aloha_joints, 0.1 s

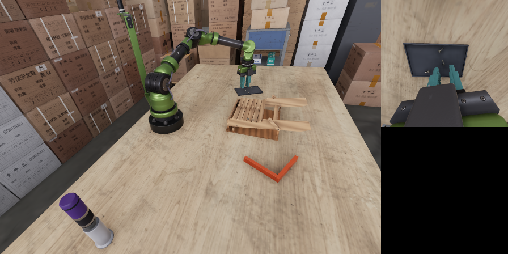R joints -37 64 -57 70 30 85 54, 533 83 35, 0 3 -100, -99 15 0, 25. Camera -134 -724 504, 27 76 -60, 91 -40 -10
[-0.642, 1.124, -0.987, 1.221, 0.519, 1.492, 0.940, 0.27]

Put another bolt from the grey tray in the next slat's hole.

[-0.649, 1.143, -1.001, 1.231, 0.551, 1.482, 0.929, 0.27]
